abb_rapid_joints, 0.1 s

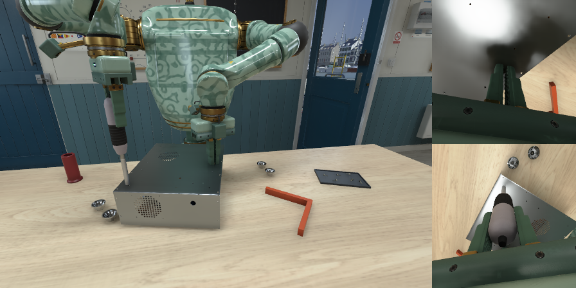R joints 100 31 -100 83 -117 102 -102, 537 -180 267, -1 -2 -100, -85 -52 2, 31. L joints 88 12 -111 84 108 -79 116, 461 32 120, 0 0 -100, -32 95 0, 5. Torso joints 370. Base. Camera 981 -32 364, -93 13 -35, 14 99 -1
T_ROB_R: MoveAbsJ [100.1,31.3,-100.0,82.7,-117.2,101.7,-101.9], vmax, fine, tool0;
T_ROB_R: g_MoveTo 30.6;
T_ROB_L: MoveAbsJ [88.5,11.8,-110.9,83.9,107.8,-79.2,115.6], vmax, fine, tool0;
T_ROB_L: g_MoveTo 4.6;
Set_torso [370.0];
Set_base [0.0,0.0,0.0];

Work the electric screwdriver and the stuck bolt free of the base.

T_ROB_R: MoveAbsJ [99.8,31.2,-99.7,81.3,-116.0,102.0,-103.4], vmax, fine, tool0;
T_ROB_R: g_MoveTo 0.0;
T_ROB_L: MoveAbsJ [87.9,11.6,-111.0,83.2,107.3,-78.8,115.3], vmax, fine, tool0;
T_ROB_L: g_MoveTo 3.2;
